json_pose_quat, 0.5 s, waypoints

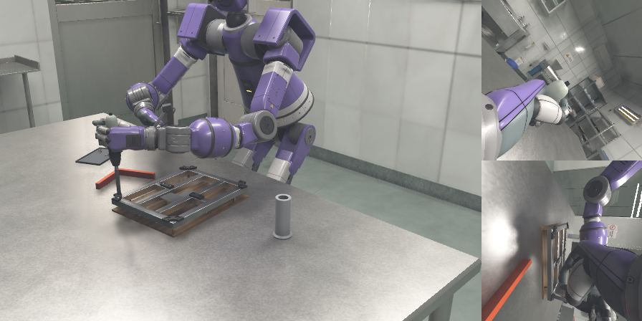R 526 24 99, 76 31 -57, -38 93 0, 0, tips 18 39 106, 19 52 108, 6 43 71, -10 41 63. L 713 72 222, 20 -98 4, -98 -20 -5, 0, tips 35 -64 103, 20 -38 67, 6 -38 66, -10 -34 61. Base. Camera 1412 1287 636, -67 -65 -35, -69 72 -1
{"right": {"position": [0.526, 0.024, 0.099], "rotation": [0.455, -0.171, 0.869, 0.091], "gripper": 0.000, "thumb": [0.018, 0.039, 0.106], "index": [0.019, 0.052, 0.108], "middle": [0.006, 0.043, 0.071], "ring": [-0.010, 0.041, 0.063]}, "left": {"position": [0.713, 0.072, 0.222], "rotation": [0.444, 0.526, -0.451, 0.568], "gripper": 0.000, "thumb": [0.035, -0.064, 0.103], "index": [0.020, -0.038, 0.067], "middle": [0.006, -0.038, 0.066], "ring": [-0.010, -0.034, 0.061]}, "base": [0.000, 0.000, 0.000]}

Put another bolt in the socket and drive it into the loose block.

{"right": {"position": [0.526, 0.024, 0.098], "rotation": [0.454, -0.170, 0.870, 0.091], "thumb": [0.018, 0.040, 0.105], "index": [0.019, 0.051, 0.107]}, "left": {"position": [0.713, 0.072, 0.217], "rotation": [0.447, 0.524, -0.449, 0.570], "thumb": [0.035, -0.066, 0.102], "index": [0.020, -0.047, 0.057], "middle": [0.005, -0.048, 0.058], "ring": [-0.011, -0.043, 0.052]}}
